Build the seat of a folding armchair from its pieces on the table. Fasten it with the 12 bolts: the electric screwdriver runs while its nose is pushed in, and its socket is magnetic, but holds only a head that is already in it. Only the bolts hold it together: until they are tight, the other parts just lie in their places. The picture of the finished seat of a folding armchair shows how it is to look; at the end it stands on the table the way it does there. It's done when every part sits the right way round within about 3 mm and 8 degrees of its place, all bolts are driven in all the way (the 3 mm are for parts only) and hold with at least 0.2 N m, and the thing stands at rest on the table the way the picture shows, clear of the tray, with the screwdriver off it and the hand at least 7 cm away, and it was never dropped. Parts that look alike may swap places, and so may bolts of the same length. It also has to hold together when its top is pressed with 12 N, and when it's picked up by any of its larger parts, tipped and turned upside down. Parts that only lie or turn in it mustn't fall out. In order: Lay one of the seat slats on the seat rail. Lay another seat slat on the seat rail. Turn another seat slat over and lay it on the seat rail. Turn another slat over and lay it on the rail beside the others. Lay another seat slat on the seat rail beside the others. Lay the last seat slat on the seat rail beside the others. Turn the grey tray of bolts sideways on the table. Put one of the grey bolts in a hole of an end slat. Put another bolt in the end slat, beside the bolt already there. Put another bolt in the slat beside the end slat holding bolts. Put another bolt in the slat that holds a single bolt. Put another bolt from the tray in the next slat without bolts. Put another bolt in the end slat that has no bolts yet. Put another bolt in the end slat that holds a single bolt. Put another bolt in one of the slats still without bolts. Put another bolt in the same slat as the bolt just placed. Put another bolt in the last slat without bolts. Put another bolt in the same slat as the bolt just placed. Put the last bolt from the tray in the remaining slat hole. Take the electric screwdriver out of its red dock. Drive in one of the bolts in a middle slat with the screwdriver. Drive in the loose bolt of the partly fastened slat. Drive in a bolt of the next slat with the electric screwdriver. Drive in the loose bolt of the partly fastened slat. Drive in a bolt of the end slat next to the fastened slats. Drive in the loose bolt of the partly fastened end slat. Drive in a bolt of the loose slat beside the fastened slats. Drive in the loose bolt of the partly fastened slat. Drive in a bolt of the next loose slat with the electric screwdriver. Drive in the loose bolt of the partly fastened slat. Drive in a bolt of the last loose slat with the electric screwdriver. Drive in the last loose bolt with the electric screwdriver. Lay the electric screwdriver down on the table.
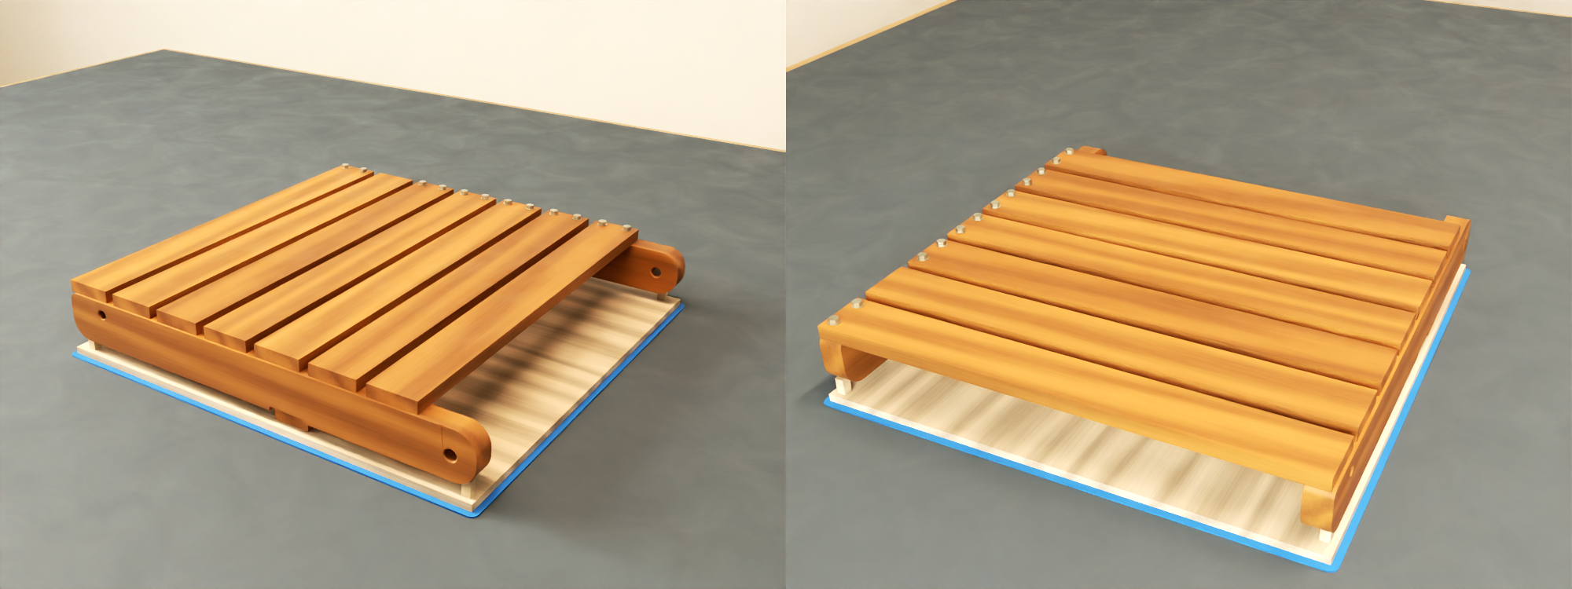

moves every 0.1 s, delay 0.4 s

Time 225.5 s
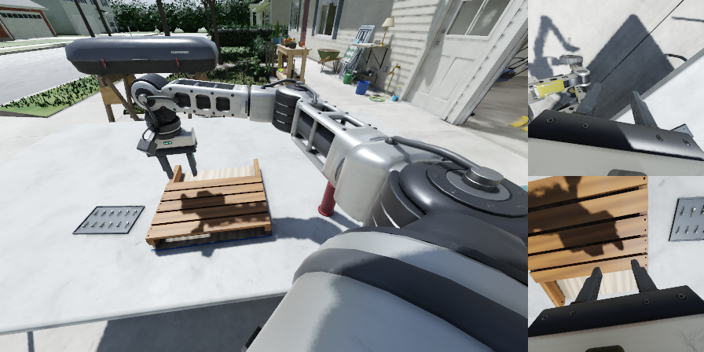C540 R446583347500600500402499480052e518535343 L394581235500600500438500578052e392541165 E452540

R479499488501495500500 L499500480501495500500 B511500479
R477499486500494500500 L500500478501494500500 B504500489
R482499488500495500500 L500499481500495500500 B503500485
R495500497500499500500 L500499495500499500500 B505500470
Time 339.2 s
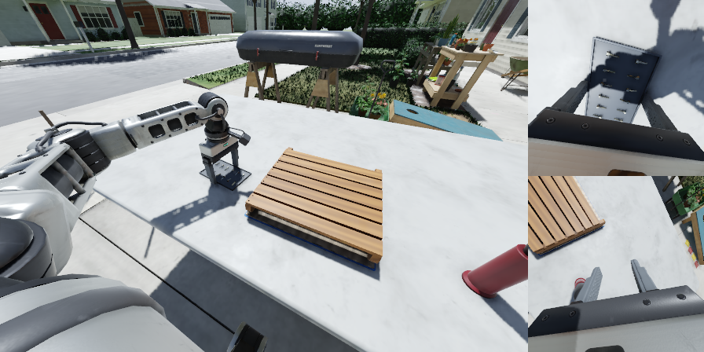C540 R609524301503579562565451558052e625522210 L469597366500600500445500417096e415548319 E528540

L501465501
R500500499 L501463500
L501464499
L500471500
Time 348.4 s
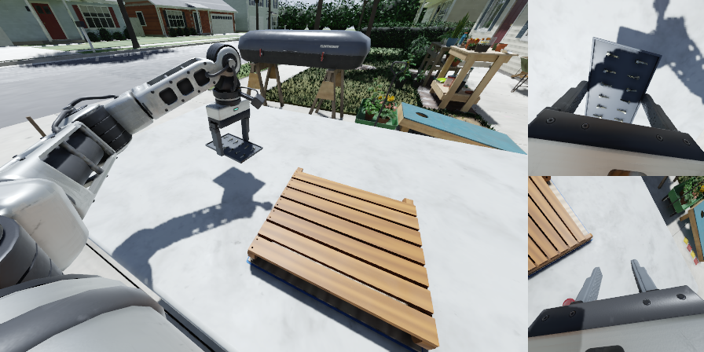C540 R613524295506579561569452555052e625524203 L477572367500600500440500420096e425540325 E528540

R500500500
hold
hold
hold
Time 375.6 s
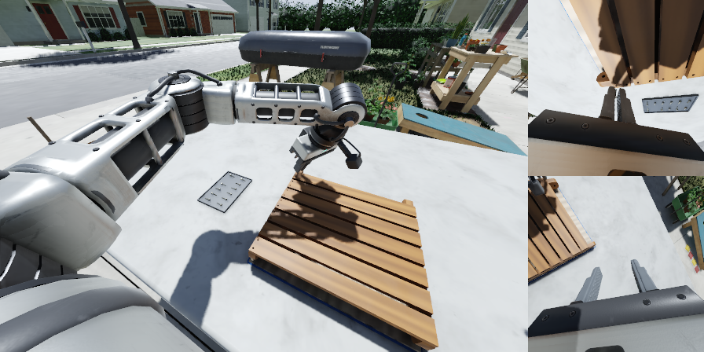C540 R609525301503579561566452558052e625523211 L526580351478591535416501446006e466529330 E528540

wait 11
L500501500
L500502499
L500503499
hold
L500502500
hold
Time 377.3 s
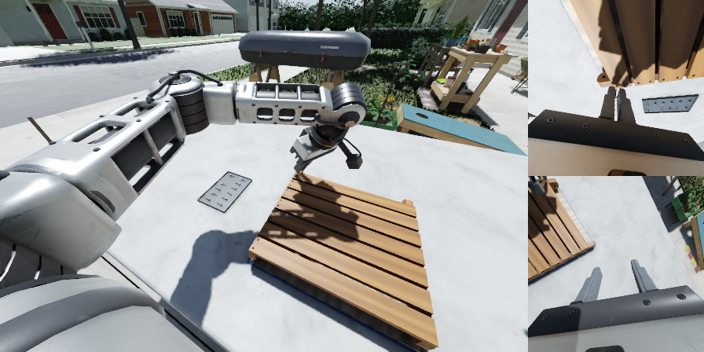C540 R609525301503579561566452558052e625523211 L526580351478591535416501446006e466529330 E528540

L500502500
hold
L500502500
L500502500
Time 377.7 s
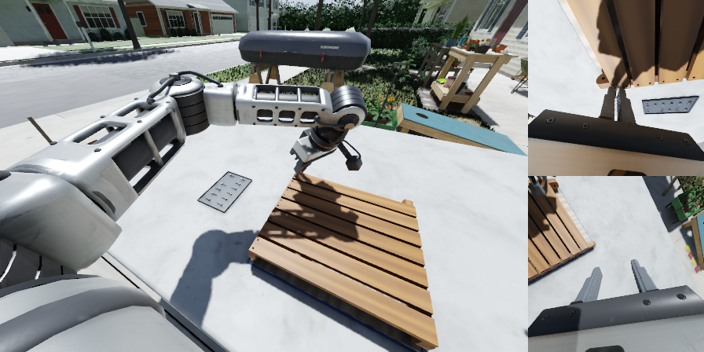C540 R609525301503579561566452558052e625523211 L526581350478591535416501446006e466529330 E528540

L500502499
L500503499
hold
hold
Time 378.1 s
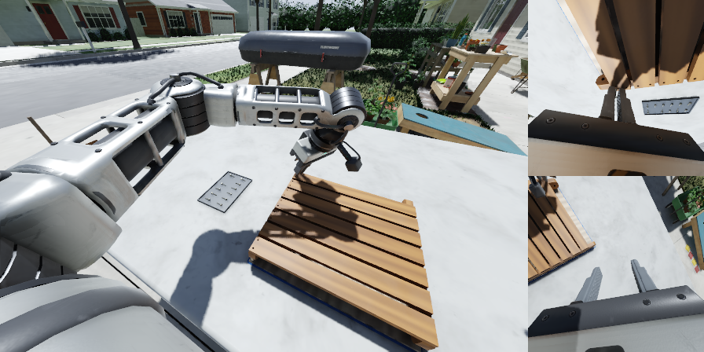C540 R609525301503579561566452558052e625523211 L526582350478591535416501446006e466530330 E528540

hold
hold
hold
hold
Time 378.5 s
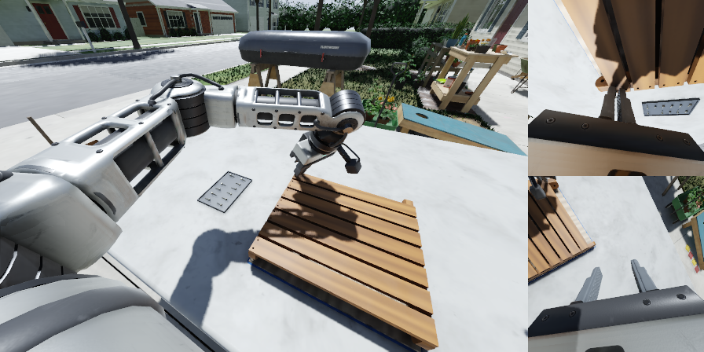C540 R609525301503579561566452558052e625523211 L526583350478591535416501446006e466530330 E528540

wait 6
L500500500500500501515
L500500500500500500503
hold
L500496500
L500490500
L496486500498499498500
L488488501496498494503
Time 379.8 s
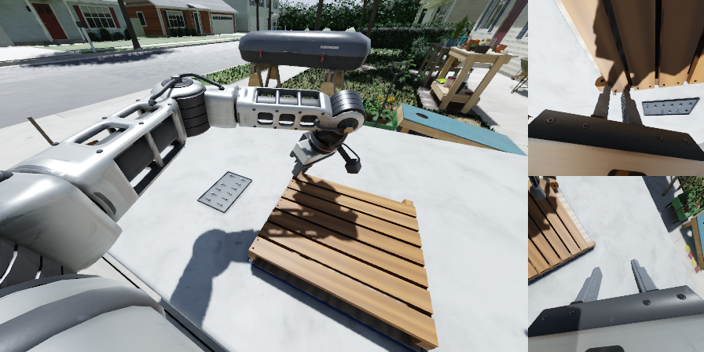C540 R609525301503579561566452558052e625523211 L526583350478591535416501446008e466530330 E528540

L479494503493497490500
L473502503491496487500
L471506503490495485500
L471507502490494484500
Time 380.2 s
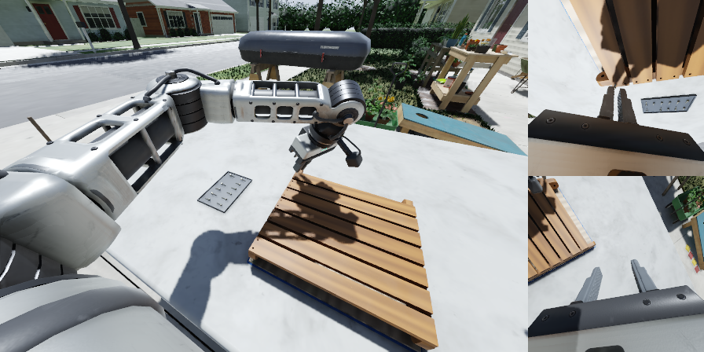C540 R609525301503579561566452558052e625523211 L525579350480592533416502445010e465528330 E528540

L471506502489495485500
L471506503489495485500
L470506503488495486500
L470506502488495486500
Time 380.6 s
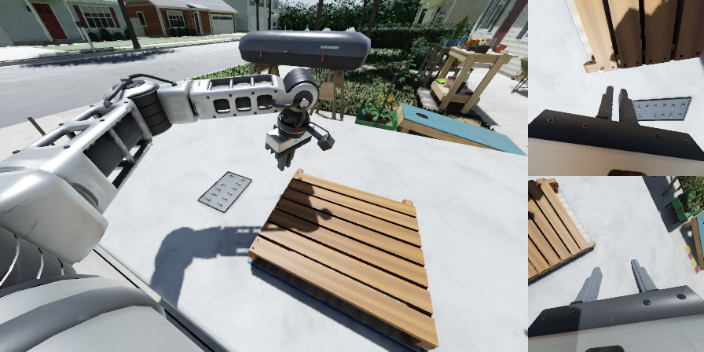C540 R609525301503579561566452558052e625523211 L514579351498598520421511439012e447531331 E528540

L471506502487495486500
L470506503487495486500
L470505503487495487500
L470505503487496487500
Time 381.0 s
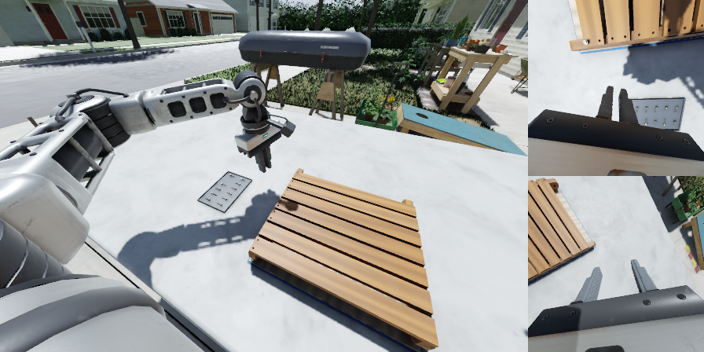C540 R609525301503579561566452558052e625523211 L501582353518598504429516431012e426536326 E528540

L470504503486496487500
L469504503486496488500
L469504503486496489500
L469504503485496489500
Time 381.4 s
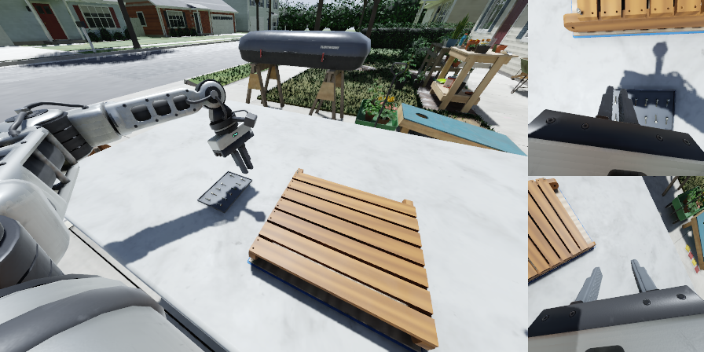C540 R609525301503579561566452558052e625523211 L489584354538592488438516423012e411539318 E528540

L469503503485497488500
L469503503485497489500
L476507502488497491500
L488515499492498494500
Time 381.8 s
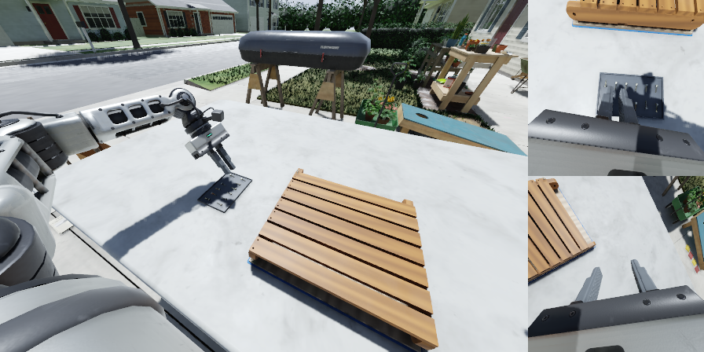C540 R609525301503579561566452558052e625523211 L475586355555579473445510417012e404540312 E528540

L497515498496499497500
L500508499
hold
hold
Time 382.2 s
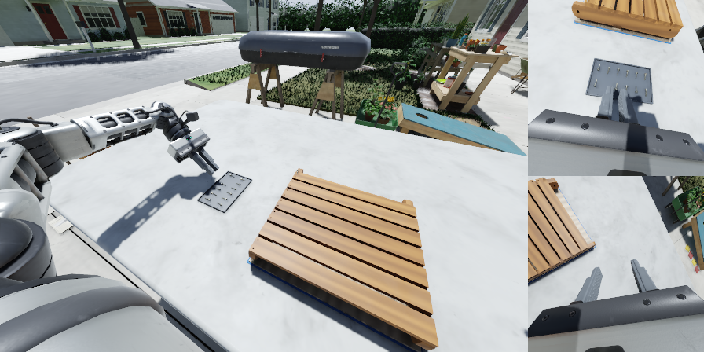C540 R609525301503579561566452558052e625523211 L464588356567563462450501413012e402542310 E528540

hold
hold
hold
hold
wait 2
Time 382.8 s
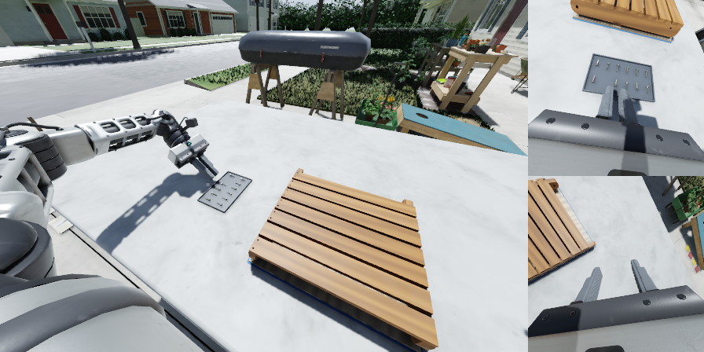C540 R609525301503579561566452558052e625523211 L464591356568562461450500413012e403544310 E528540

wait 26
L503501498500501500500
L510503494
L516505491500501500500
L515506492500501500500
L511506494
L506506497
L502505499
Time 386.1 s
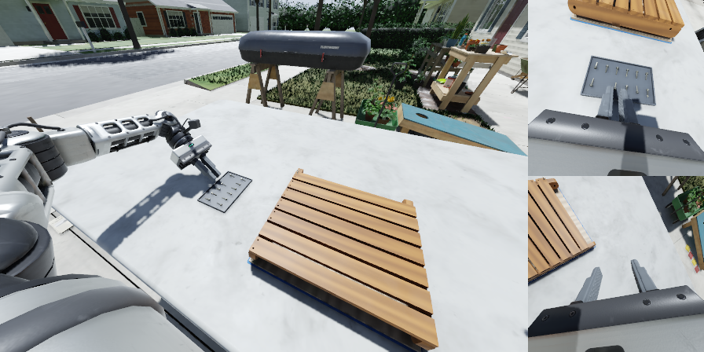C540 R609525301503579561566452558052e625523211 L467592354568562460449500414012e403544310 E528540

L500503500
L500502500
hold
L500501500500501500489
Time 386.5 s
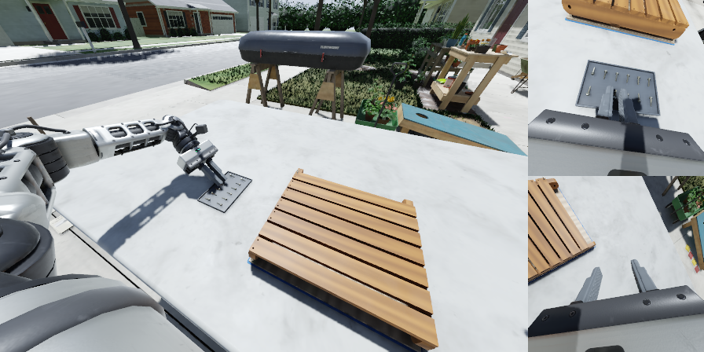C540 R609525301503579561566452558052e625523211 L471595352568562460449500414012e403545311 E528540

hold
hold
hold
hold
